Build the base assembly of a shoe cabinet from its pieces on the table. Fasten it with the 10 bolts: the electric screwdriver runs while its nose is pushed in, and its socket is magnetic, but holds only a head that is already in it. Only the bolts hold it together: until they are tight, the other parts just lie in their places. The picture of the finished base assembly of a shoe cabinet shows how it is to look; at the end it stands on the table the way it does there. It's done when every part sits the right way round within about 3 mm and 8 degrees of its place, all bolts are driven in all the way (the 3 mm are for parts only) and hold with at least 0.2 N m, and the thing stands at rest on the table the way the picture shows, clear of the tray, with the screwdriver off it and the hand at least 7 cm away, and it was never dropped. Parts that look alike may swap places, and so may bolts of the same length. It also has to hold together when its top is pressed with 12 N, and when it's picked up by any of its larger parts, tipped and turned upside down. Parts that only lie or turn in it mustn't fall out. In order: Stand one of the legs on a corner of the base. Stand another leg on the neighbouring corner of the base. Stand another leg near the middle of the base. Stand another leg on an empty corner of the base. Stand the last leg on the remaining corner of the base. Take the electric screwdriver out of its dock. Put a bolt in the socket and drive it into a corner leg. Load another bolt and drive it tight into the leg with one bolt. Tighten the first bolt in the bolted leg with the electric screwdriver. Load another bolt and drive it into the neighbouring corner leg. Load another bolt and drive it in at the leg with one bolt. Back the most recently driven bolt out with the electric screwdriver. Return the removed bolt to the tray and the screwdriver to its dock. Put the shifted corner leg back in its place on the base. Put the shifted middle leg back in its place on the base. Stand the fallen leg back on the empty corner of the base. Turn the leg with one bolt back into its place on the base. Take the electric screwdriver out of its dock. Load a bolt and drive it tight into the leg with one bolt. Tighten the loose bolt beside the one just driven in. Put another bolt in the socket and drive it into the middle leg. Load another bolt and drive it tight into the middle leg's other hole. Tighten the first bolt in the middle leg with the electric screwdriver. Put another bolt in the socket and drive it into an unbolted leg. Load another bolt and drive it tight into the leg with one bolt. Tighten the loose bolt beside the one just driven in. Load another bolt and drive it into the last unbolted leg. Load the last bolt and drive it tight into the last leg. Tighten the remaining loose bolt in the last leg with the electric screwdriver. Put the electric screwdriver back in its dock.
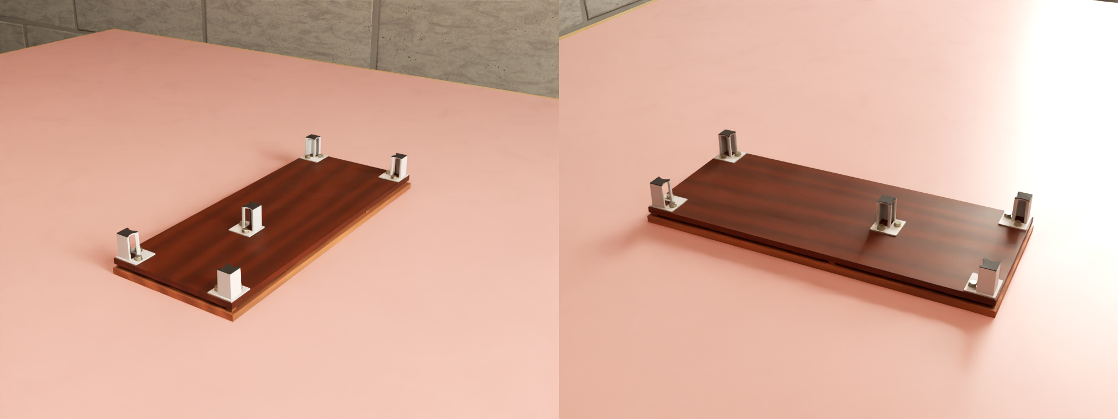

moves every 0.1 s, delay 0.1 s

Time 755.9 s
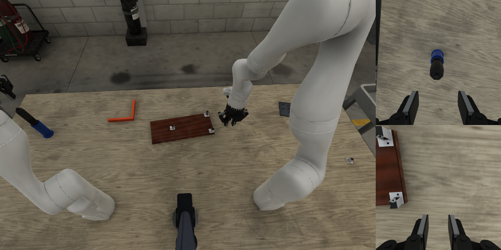C557 R550677371499600500599501512026e555530328 L324629369501600500596499528051e381532318

R556499497499502500500
R556499496500502500500
R555499495500502499500
R554499497500502499500
R553499496
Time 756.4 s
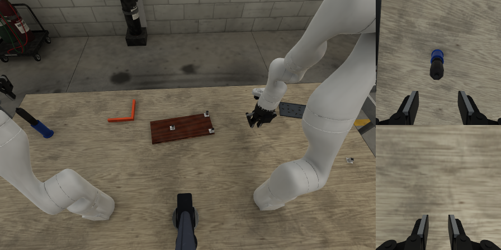C557 R580677368499600500600501509026e571529329 L324629369501600500596499528051e381532318

R554498496500502500500
R555498496500502500500
R556499496500502499500
R555500495500502499500e523505508
R555499497500502500500
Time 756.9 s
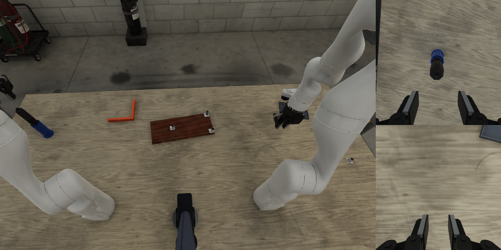C557 R612676366499600499600501505026e587530331 L324629369501600500596499528051e381532318

R555498497500502500500
R556498496
R555499496500502500500
R555499496
R554500496500502500500
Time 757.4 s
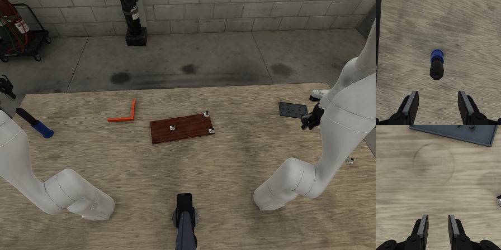C557 R639675364499600500600501502026e600533334 L324629369501600500596499528051e381532318

R554500496
R548499497500502499500
R540499498
R528500499500501500500
R518500499
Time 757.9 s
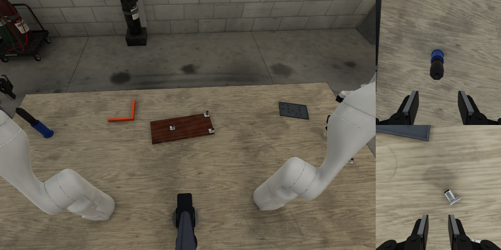C557 R665674362500600500600500499026e614539336 L324629369501600500596499528051e381532318

R508500501
R503500501
hold
hold
hold
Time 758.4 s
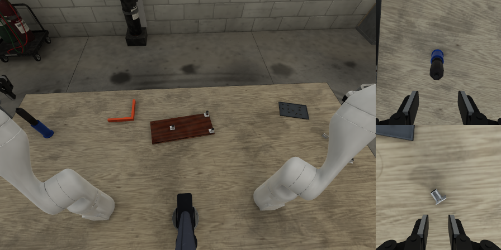C557 R670675362499600500600501499026e618541337 L324629369501600500596499528051e381532318

hold
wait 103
R500500500499500499500
R499502501497497498500
R498505503493493496500
R497511504486488493500
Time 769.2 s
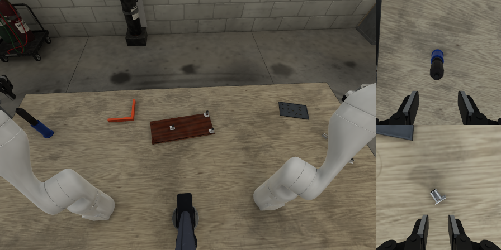C557 R670675362501600498600499501026e617541338 L324629369501600500596499528051e381532318

R496514506480483490500e469521550
R494518509473478489500
R494519511469475489500
R494518511468477491500
R495515509471482493500
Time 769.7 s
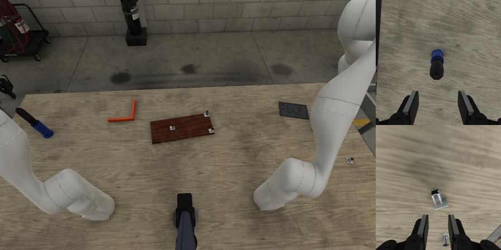C557 R667683365522591464593492535026e602554363 L324629369501600500596499528051e381532318

R497511506479487495500
R498507504486492497500 L500500500
R500503501493496498500
R499502501
R501500500499500500500
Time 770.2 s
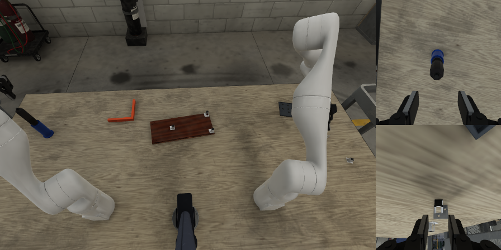C557 R665688368538573443583501556026e591573380 L324629369501600500596499528051e381532318

hold
hold
hold
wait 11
R501502499
R501504499
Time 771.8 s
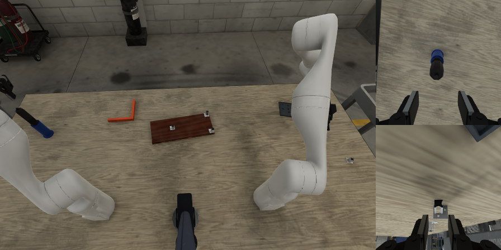C557 R665688369538573442583501556026e591573381 L324629369501600500596499528051e381532318

R502507497
R502509497
R502509496500501500500
R502508497
R502506498
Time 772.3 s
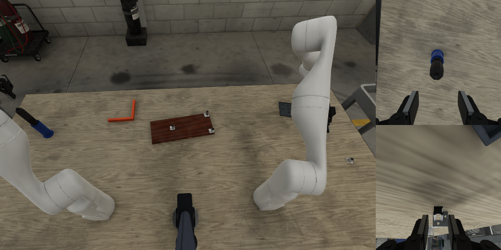C557 R666692367537573442584501555026e593576382 L324629369501600500596499528051e381532318

R501505499
hold
hold
R500499500500500500474
hold
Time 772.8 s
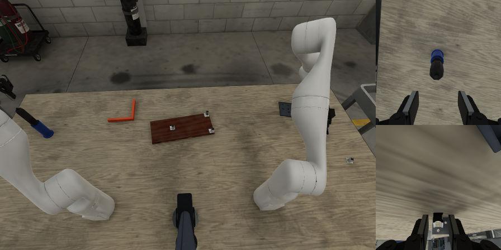C557 R667694367537573442584501555026e593577382 L324629369501600500596499528051e381532318

hold
hold
hold
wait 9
R500498500
R500496500
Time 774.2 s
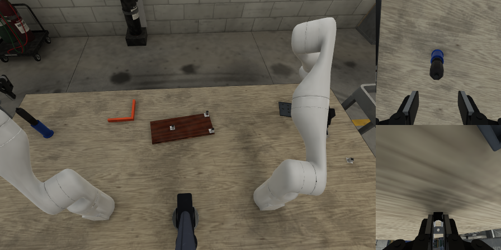C557 R667693366537573442584501555012e593577382 L324629369501600500596499528051e381532318

R499491500500500501500
R496487500500499503500
R488486502500497507500
R477488503499495513500
R466493504499493519500e508480485
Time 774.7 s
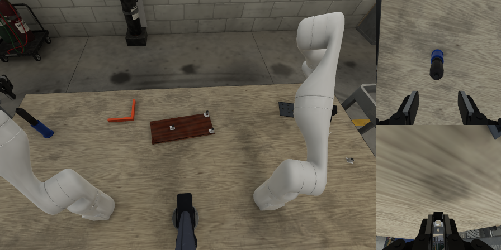C557 R663688367533575443581507558012e593571379 L324629369501600500596499528051e381532318

R456497505499491525500
R449501507499488530500
R446501508501487532500
R445501507503487532500
R445500508504487532500
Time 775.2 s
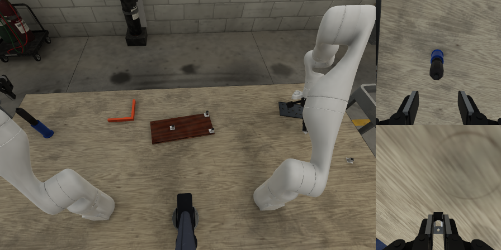C557 R638687371505585447555542573012e601561370 L324629369501600500596499528051e381532318

R444499508505486532500
R442498509507486532500
R441498508509487532500
R442500506510487532500e526505491
R444501505512487531500
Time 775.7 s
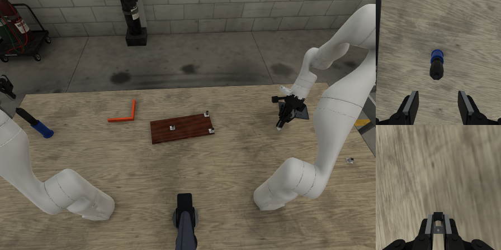C557 R608686375470584455506549587012e614559363 L324629369501600500596499528051e381532318

R444500506513487530500
R444499507514489530500
R445499507515490529500
R452501507515492525500
R461504507513494521500
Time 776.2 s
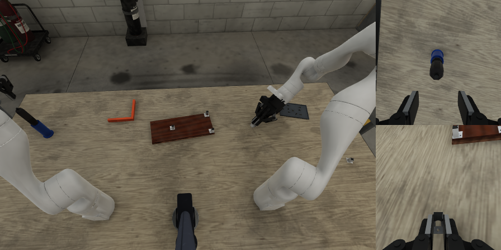C557 R576685379436569465464514592012e631568360 L324629369501600500596499528051e381532318

R473508504509496515500
R484511502505498509500
R493511501
R497509500501500501500
R499505500
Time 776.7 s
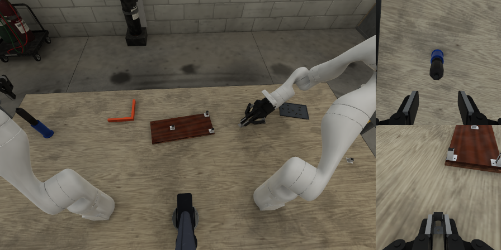C557 R568689380428562468460500591012e637576361 L324629369501600500596499528051e381532318

hold
hold
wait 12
R500501500
R501503500
R501504500
